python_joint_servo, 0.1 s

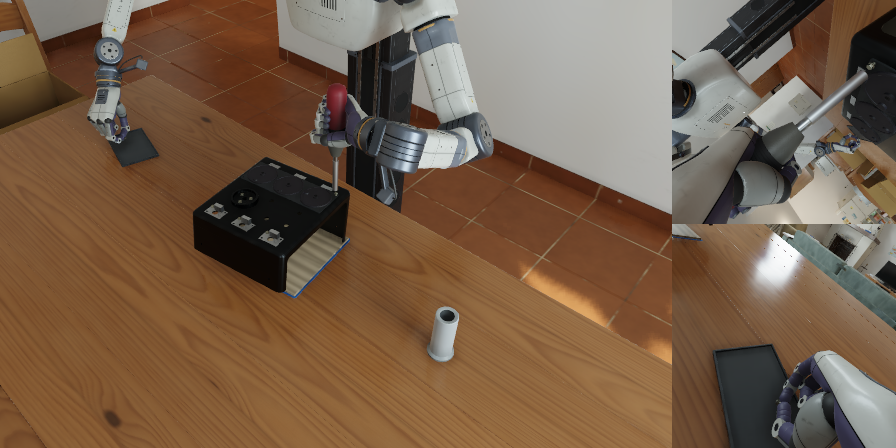R joints 89 64 -134 89 -39 13 134, 516 -356 773, -8 16 -98, 88 47 0, 0, tips 18 39 105, 20 52 107, 7 45 63, -10 43 56, -22 42 51. L joints 14 38 14 99 125 -106 -157, 446 261 1045, 50 -86 -8, 86 48 16, 0, tips 37 -65 102, 20 -35 73, 6 -33 72, -8 -28 68, -21 -28 66. Torso joints 704. Base. Camera 1078 919 1611, -55 -50 -66, -67 74 0
right.servo_j([1.550, 1.120, -2.331, 1.553, -0.680, 0.221, 2.331])
right.gripper.move(0.000)
right.move_thumb(0.018, 0.039, 0.105)
right.move_index(0.020, 0.052, 0.107)
right.move_middle(0.007, 0.045, 0.063)
right.move_ring(-0.010, 0.043, 0.056)
right.move_little(-0.022, 0.042, 0.051)
left.servo_j([0.241, 0.656, 0.238, 1.730, 2.176, -1.842, -2.739])
left.gripper.move(0.000)
left.move_thumb(0.037, -0.065, 0.102)
left.move_index(0.020, -0.035, 0.073)
left.move_middle(0.006, -0.033, 0.072)
left.move_ring(-0.008, -0.028, 0.068)
left.move_little(-0.021, -0.028, 0.066)
torso.move(0.704)
base.move(0.000, 0.000, 0.000)

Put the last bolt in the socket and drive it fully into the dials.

right.servo_j([1.615, 1.126, -2.380, 1.577, -0.698, 0.229, 2.365])
right.move_thumb(0.019, 0.043, 0.103)
right.move_index(0.020, 0.047, 0.105)
right.move_little(-0.021, 0.041, 0.052)
left.servo_j([0.243, 0.660, 0.235, 1.733, 2.174, -1.841, -2.732])
left.move_thumb(0.034, -0.073, 0.097)
left.move_index(0.021, -0.042, 0.052)
left.move_middle(0.005, -0.045, 0.057)
left.move_ring(-0.010, -0.044, 0.055)
left.move_little(-0.023, -0.040, 0.045)
